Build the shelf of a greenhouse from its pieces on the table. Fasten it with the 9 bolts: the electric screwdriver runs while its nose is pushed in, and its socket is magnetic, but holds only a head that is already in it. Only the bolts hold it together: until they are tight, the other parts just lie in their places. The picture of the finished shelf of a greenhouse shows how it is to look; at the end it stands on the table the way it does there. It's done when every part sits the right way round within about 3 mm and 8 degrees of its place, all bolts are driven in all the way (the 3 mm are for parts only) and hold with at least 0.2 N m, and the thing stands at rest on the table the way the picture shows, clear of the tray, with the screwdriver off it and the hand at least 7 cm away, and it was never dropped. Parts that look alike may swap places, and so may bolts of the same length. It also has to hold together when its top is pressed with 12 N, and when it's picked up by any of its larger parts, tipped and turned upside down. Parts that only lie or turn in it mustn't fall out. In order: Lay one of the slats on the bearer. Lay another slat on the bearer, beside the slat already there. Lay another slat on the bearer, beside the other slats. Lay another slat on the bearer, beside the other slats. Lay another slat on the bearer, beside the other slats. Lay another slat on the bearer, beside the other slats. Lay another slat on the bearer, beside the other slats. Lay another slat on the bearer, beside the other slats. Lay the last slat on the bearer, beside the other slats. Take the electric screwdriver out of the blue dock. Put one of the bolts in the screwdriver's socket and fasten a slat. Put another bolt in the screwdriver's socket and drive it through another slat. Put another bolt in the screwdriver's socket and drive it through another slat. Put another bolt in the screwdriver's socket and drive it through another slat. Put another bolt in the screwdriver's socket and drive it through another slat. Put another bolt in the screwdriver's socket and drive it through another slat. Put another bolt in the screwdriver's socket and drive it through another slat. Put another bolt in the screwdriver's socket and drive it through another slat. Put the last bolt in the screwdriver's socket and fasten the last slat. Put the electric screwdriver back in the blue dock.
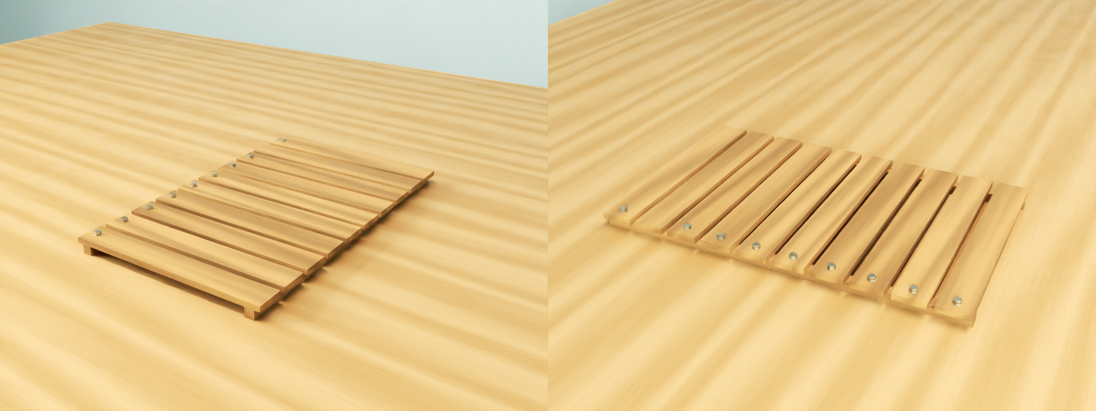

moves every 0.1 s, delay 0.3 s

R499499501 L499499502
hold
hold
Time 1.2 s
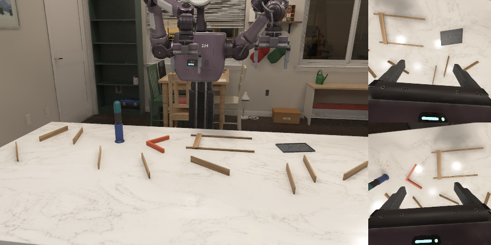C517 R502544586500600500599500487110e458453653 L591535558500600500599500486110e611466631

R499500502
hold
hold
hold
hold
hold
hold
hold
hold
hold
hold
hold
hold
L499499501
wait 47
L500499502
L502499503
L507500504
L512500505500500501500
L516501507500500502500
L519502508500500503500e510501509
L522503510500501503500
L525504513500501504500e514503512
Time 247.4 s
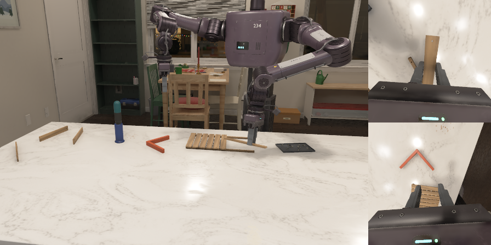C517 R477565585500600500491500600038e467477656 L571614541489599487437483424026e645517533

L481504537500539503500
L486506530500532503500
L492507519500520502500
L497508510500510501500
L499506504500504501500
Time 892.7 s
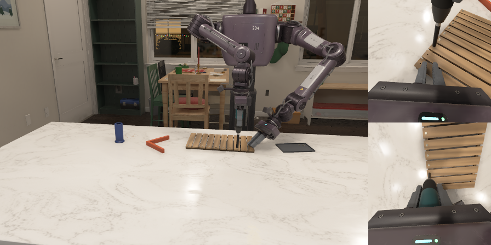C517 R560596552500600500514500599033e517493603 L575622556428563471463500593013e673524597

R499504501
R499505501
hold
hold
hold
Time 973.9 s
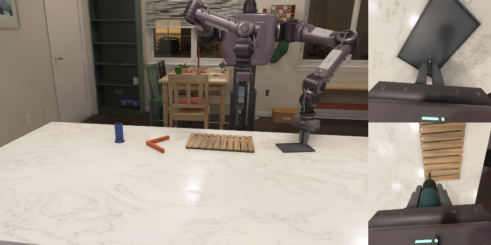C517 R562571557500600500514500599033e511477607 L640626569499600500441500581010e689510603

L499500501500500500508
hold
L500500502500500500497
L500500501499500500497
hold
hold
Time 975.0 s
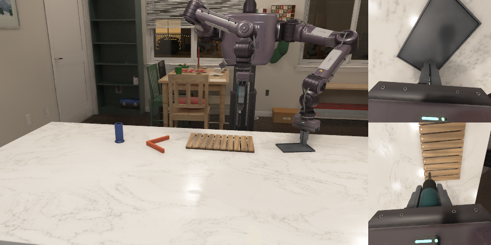C517 R562571557500600500514500599033e511477607 L640627570499600500441500581002e689510603

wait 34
L500498501
L499493502
L496485501500501500500
L490474501500502500500
L481469500500503500500
R499498501 L470471498500506500500
L460479497498508504500
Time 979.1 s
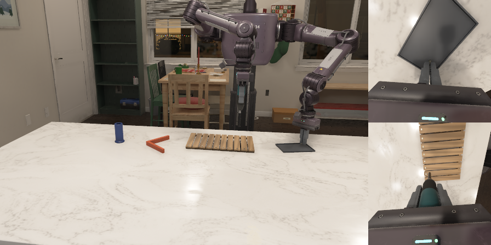C517 R562571557500600500514500599033e511477607 L640625570499600500441500581003e689509603

L452488496494508512500e493498495
L446494495490509521500
L441496493486509530500
L440496493484509536500
L440493492484509540500
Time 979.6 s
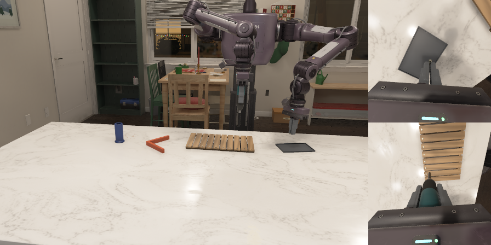C517 R561571557500600500514500599033e512477607 L622611567491599496451499587003e686505600

L441491492485508541500
R498499501 L444491493486506541500
L447493494487504540500
L453497494488501537500
L459500496490500530500
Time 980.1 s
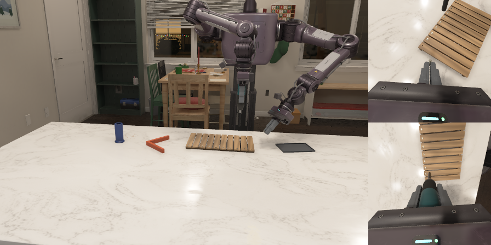C517 R562571557500600500514500599033e512477607 L590609562431569478468499595003e692517608

L467502497493500520500
L475502497496499511500
L484502499499499505500
L491501500
hold
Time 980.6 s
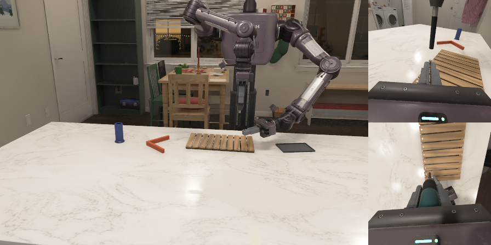C517 R561571557500600500514500599033e511477607 L565608558405514472472500596003e675542610

hold
hold
L499499501
hold
hold
hold
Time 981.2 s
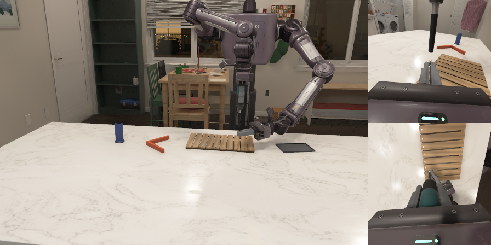C517 R561571557500600500514500599033e512477607 L561608557405510471471500596003e670546611

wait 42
R500500502
R499503502
R499505502
R499506501
R499505501
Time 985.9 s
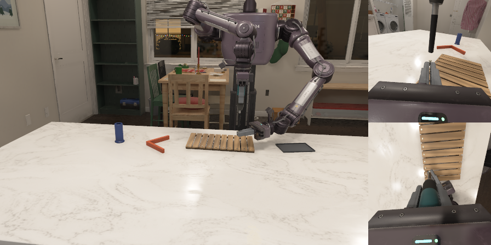C517 R561572557500600500514500599033e512477607 L560608557405510471471500596003e670546611

R499503502
R500501502
R500501502
hold
R499500501
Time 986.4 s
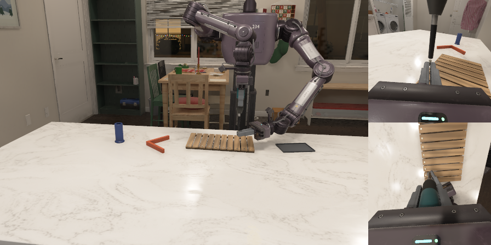C517 R561575557500600500514500599033e511479607 L560608557405510471471500596003e670546611

hold
R499500501
R500500501
R500500502
hold
